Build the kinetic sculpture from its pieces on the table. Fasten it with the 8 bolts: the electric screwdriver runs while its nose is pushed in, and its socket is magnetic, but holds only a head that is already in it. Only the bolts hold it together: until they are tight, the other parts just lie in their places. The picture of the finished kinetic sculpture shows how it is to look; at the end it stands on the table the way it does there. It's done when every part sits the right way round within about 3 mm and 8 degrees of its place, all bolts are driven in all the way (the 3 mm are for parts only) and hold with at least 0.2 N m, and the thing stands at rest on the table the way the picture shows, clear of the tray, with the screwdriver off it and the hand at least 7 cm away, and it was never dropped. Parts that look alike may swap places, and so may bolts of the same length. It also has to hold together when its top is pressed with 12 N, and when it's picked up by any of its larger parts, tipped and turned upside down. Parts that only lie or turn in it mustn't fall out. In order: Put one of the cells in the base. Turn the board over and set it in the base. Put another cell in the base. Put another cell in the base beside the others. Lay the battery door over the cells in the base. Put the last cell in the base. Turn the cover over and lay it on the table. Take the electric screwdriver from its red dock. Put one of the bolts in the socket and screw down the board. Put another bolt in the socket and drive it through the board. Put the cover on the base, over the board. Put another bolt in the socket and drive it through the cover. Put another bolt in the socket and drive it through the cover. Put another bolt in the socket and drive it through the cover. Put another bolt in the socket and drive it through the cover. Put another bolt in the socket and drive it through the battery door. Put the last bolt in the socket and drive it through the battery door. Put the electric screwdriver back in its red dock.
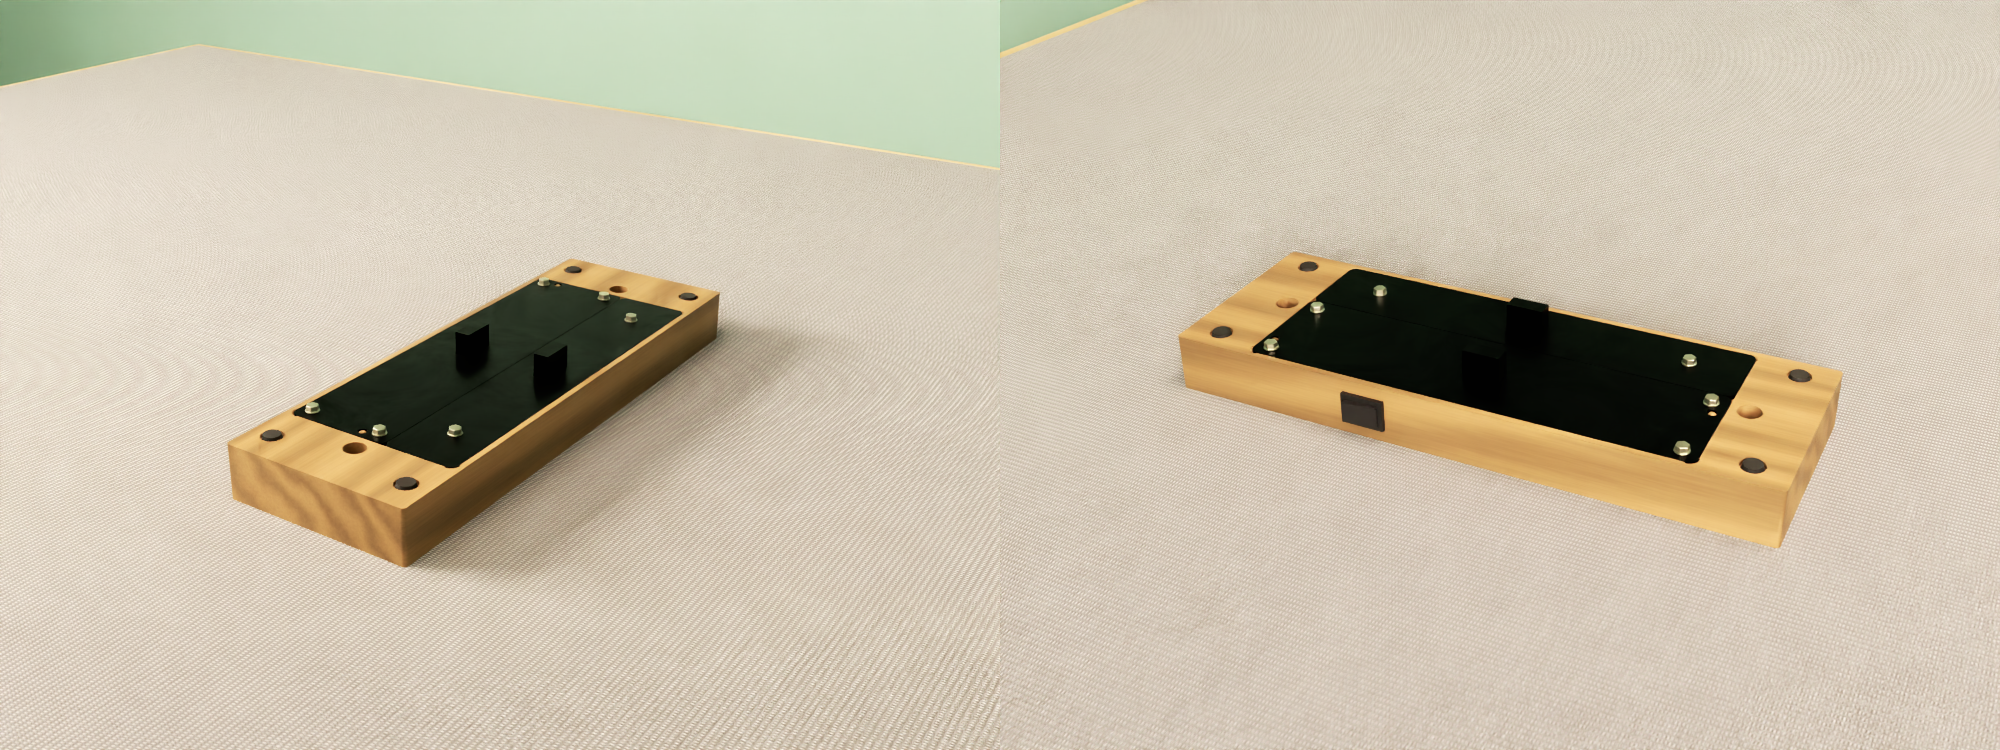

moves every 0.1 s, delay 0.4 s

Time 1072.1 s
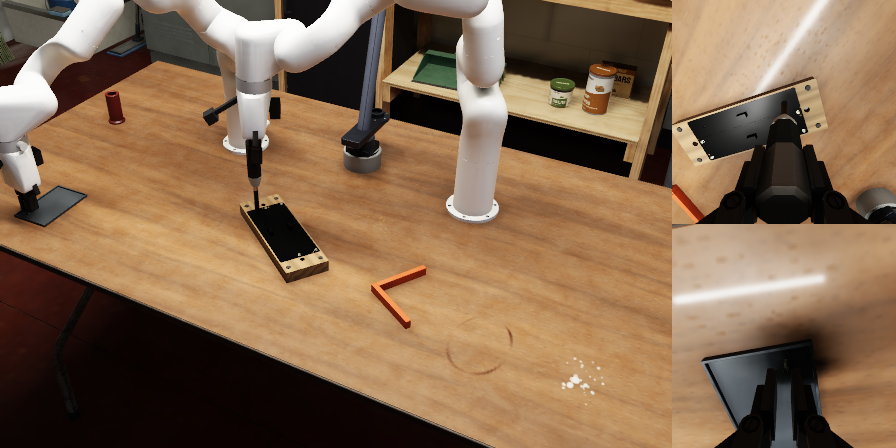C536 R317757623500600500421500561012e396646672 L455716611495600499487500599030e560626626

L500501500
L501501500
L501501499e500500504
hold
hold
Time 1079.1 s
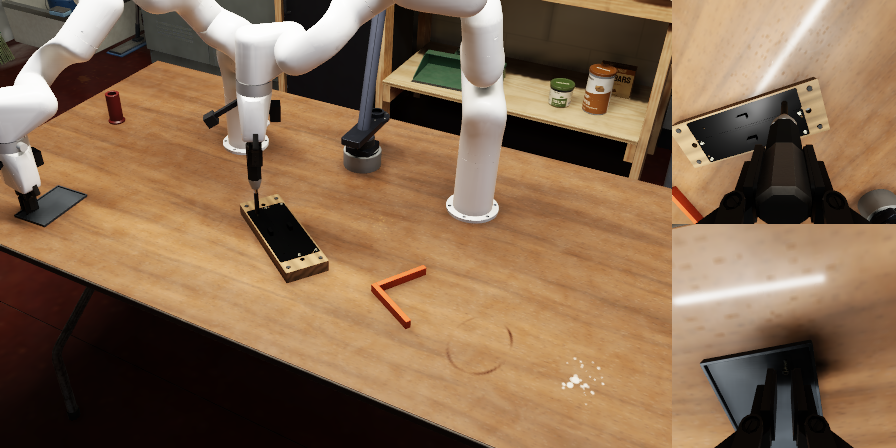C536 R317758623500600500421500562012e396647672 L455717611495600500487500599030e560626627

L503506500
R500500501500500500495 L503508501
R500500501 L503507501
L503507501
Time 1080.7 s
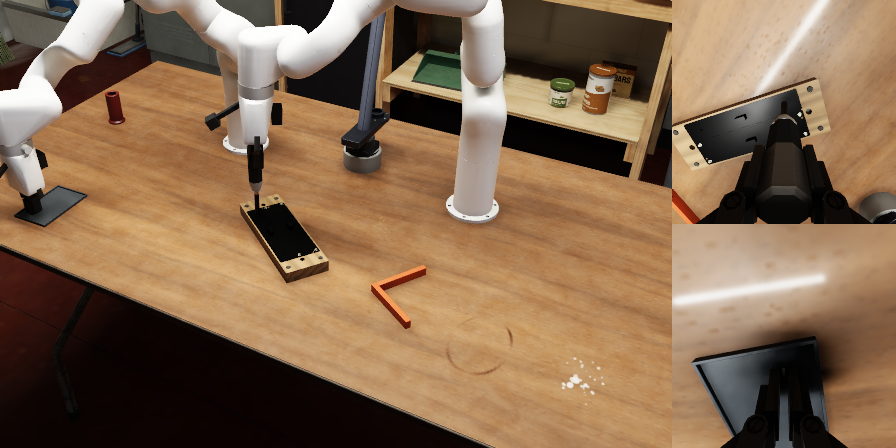C536 R319760624500600500421500562007e397646672 L455719611494600500487500599030e560626627

R503500502
hold
L503506501
hold
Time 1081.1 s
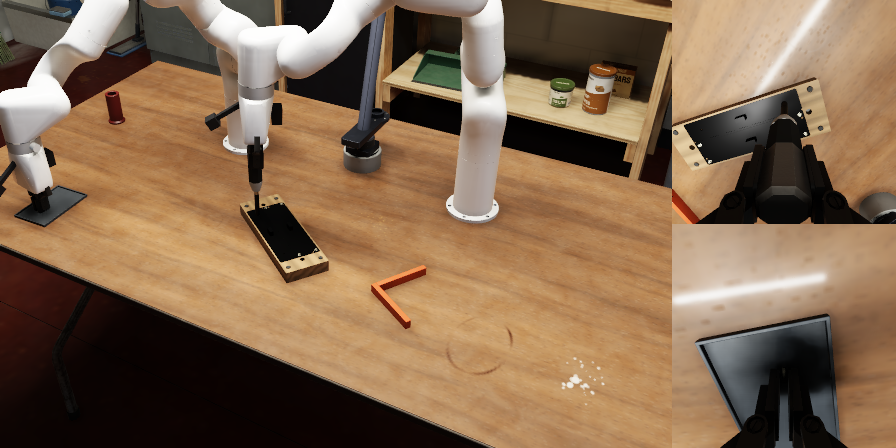C536 R322760627500600500421500562007e399643674 L455719611494600500487500599030e560626627

L502506501
hold
L502506500
R500498500
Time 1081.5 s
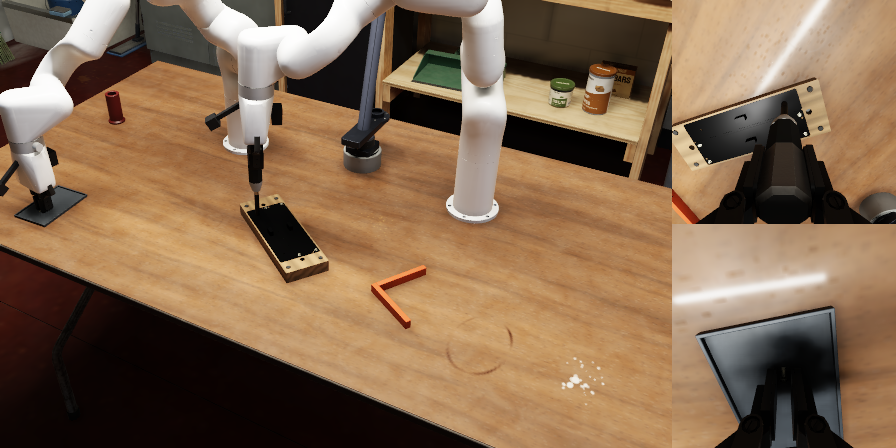C536 R323760627500600500421500562012e399643674 L455719611493600499487500599030e560626627

R500495500 L502507500
R497493497499500501500
R494495492498500502500
R493497489498500502500
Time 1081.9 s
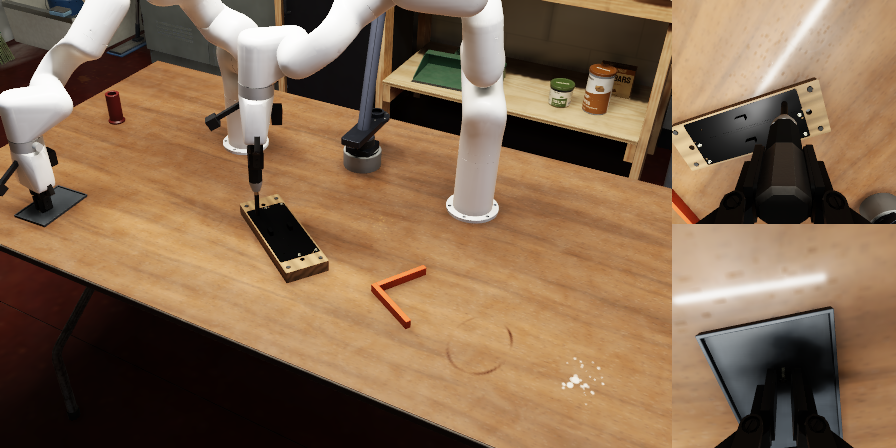C536 R323760627500600500421500562012e399643674 L455719611494600499487500599030e560626627

R493499489498500502500
R494499492498500501500
L503507500
hold
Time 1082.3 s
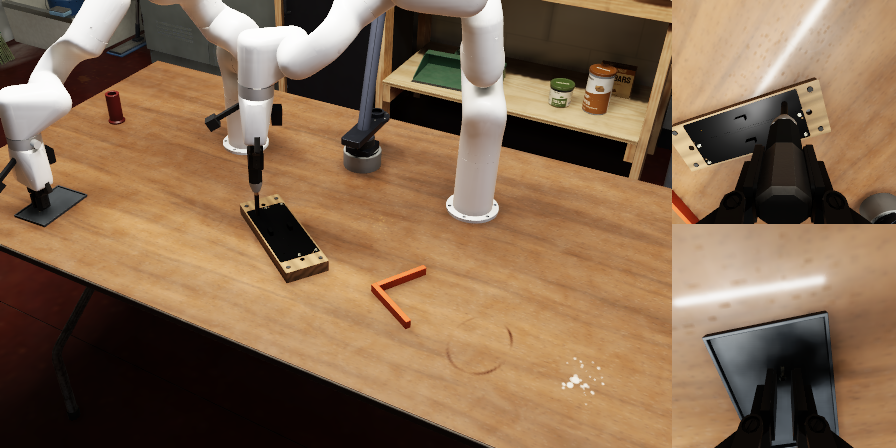C536 R322758626498600499421500562012e400642674 L455719611494600500487500599030e560626627

hold
R500500500 L502506501
L502507501
hold
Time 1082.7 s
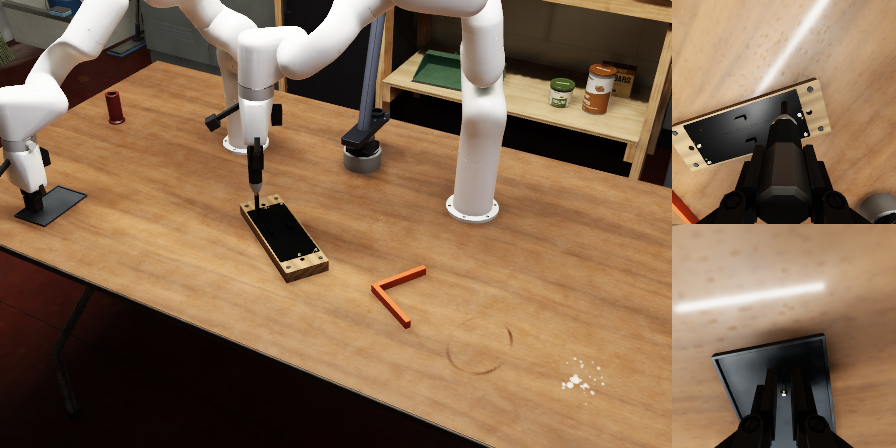C536 R320757623497600496421500562012e399644673 L455720611494600499487500599030e560626627

L503507501
hold
hold
hold
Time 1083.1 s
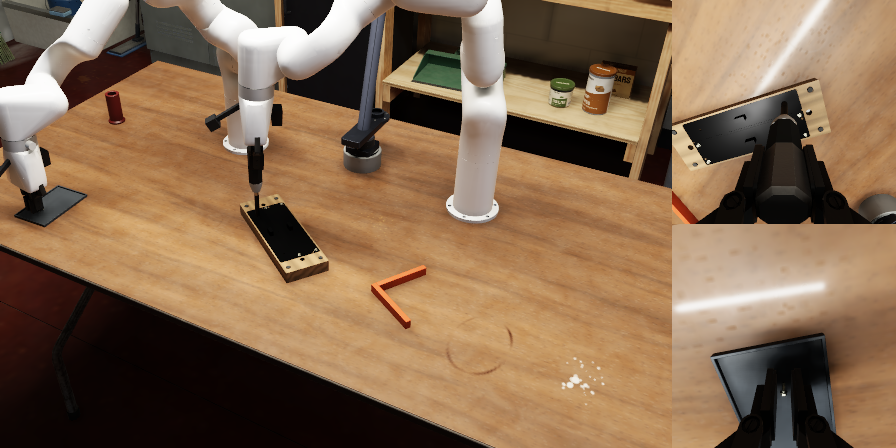C536 R320758623497600496421500562012e399644673 L455720611494600499487500599030e560626627

hold
hold
hold
hold
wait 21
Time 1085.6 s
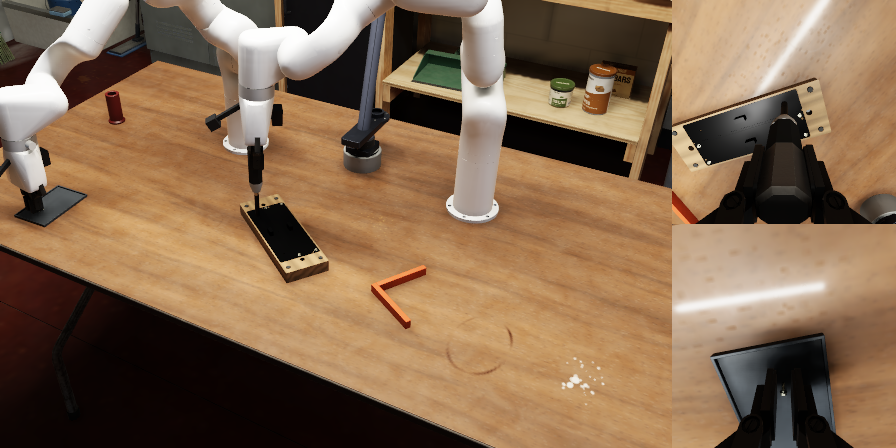C536 R320758623497600496421500562012e399644673 L455720611493600499487500599030e560626627

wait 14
R500500500500499500497 L502505500
L501501500500499499500
R500501500500498500500 L500499500500497499500
R500501500500497500500 L499500500500496499500
R500502500 L499499500500496499500
R500504499 L499498500500498500500
R500506499 L499497500
R500505500 L498496500
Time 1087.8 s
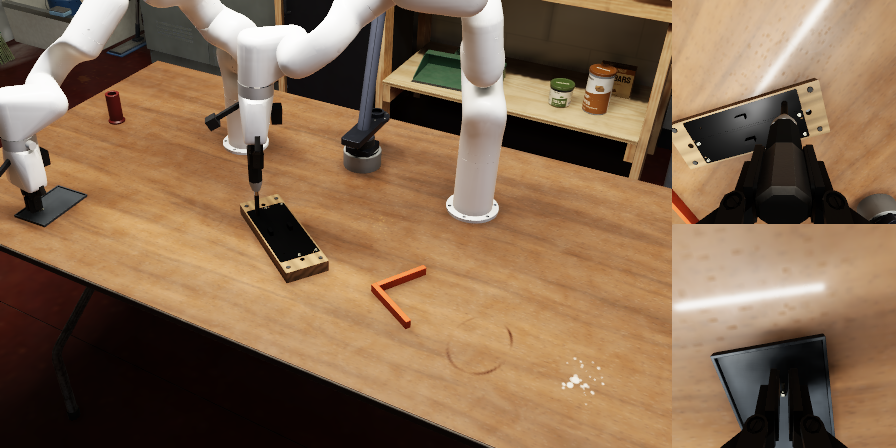C536 R320758622497600496420500560008e399644674 L455719611494600499485500599030e560626627

L499494500
R500501500 L500492500
R500502500 L500493500
R500503500 L501497501
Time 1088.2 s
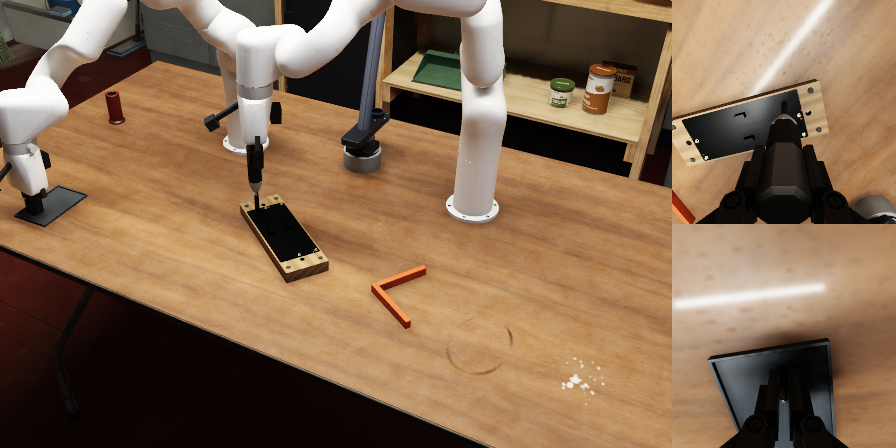C536 R320760622497600496419500559007e398644673 L455719611495600499482500598030e559626627

hold
hold
hold
R501502500500500500495
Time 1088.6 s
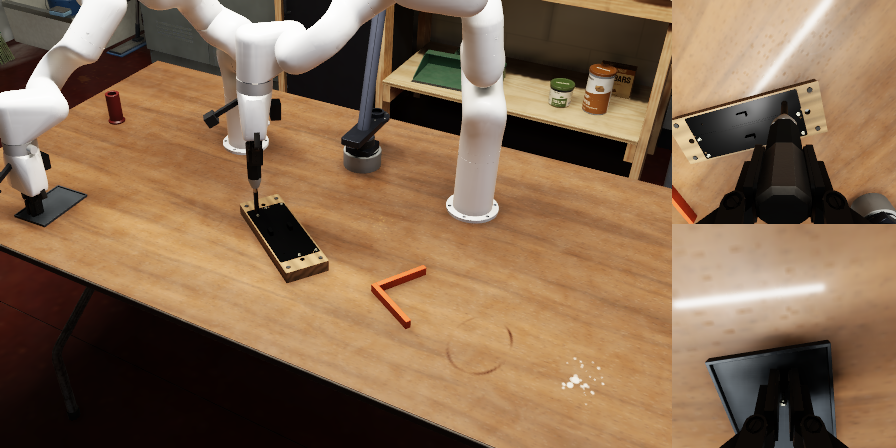C536 R320760622497600496419500559007e398645673 L455717611494600499482500598030e560626627

hold
hold
hold
R500500500
R500498500
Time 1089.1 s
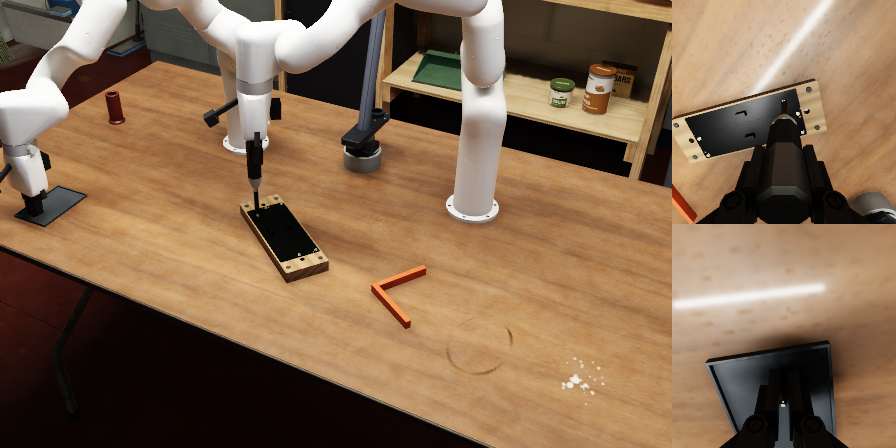C536 R320760622497600496419500559007e397645673 L455717611494600499482500598030e560626627

R500496500
R499493500
R500492501
R501491500
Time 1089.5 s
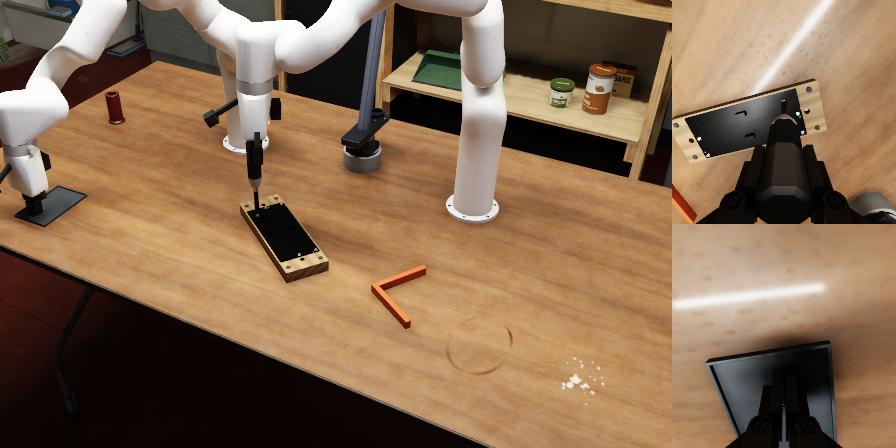C536 R320760622497600496419500559002e398645673 L455717611494600499482500598030e560626627

R501493499
hold
hold
hold
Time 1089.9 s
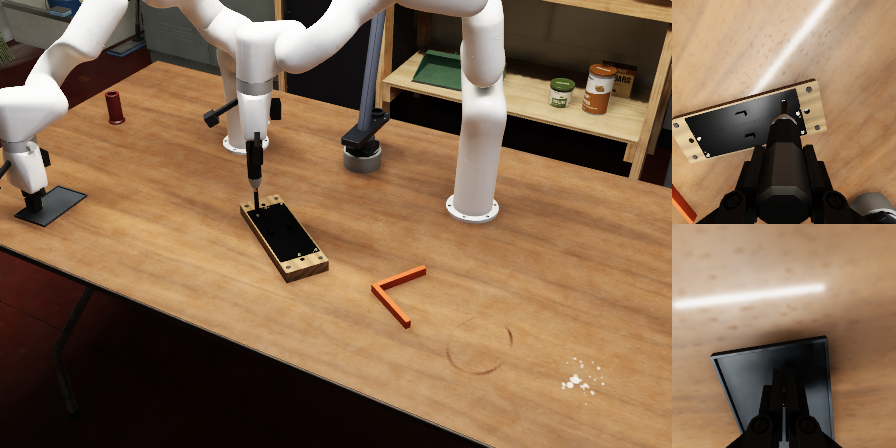C536 R320758622497600496419500559002e398644674 L455717611494600499482500598030e560626627

hold
hold
R500499500
hold
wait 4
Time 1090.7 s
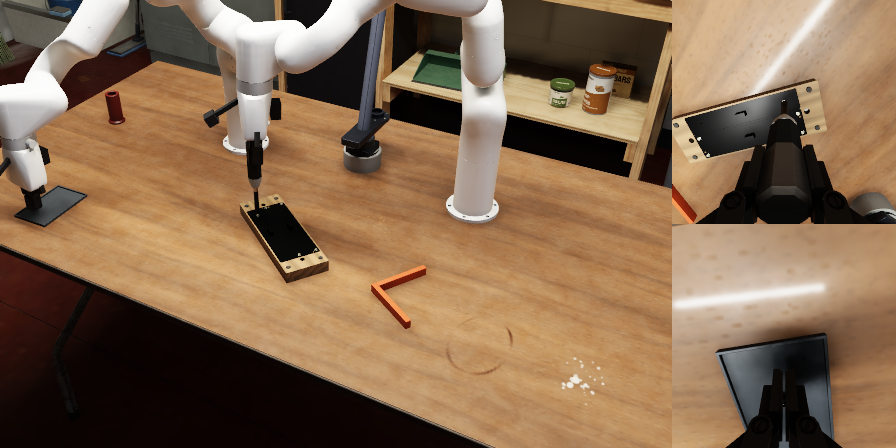C536 R320756622497600496419500559002e399643674 L455717611494600499482500598030e560626627

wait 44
R500497500 L500496500
R501491500 L501491500
R509482499499502500500 L500479496501503502500
R523475497498505498500 L498467489503507505500
R536474494497510495500 L495459479506512509500
R544478493496517491500 L494459472508517513500
